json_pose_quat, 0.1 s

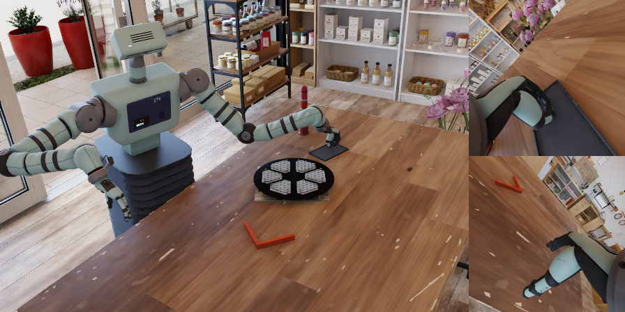R 454 -319 149, 1 0 -100, 98 17 1, 81, tips 13 -11 103, 18 87 105, 3 89 105. L 474 660 15, 12 -3 -99, 3 -100 3, 0, tips 15 -34 90, 16 -45 91, 6 -37 56. Base. Camera 1701 -746 1007, -71 51 -48, 61 79 -7
{"right": {"position": [0.454, -0.319, 0.149], "rotation": [0.002, 0.643, 0.766, 0.003], "gripper": 0.081, "thumb": [0.013, -0.011, 0.103], "index": [0.018, 0.087, 0.105], "middle": [0.003, 0.089, 0.105]}, "left": {"position": [0.474, 0.660, 0.015], "rotation": [0.014, 0.998, 0.017, 0.059], "gripper": 0.000, "thumb": [0.015, -0.034, 0.090], "index": [0.016, -0.045, 0.091], "middle": [0.006, -0.037, 0.056]}, "base": [0.000, 0.000, 0.000]}

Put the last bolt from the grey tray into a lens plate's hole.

{"right": {"index": [0.018, 0.089, 0.104]}, "left": {"position": [0.473, 0.660, 0.019], "rotation": [0.015, 0.999, -0.013, 0.032], "gripper": 0.001, "thumb": [0.015, -0.035, 0.089], "index": [0.016, -0.044, 0.090], "middle": [0.006, -0.037, 0.057]}}
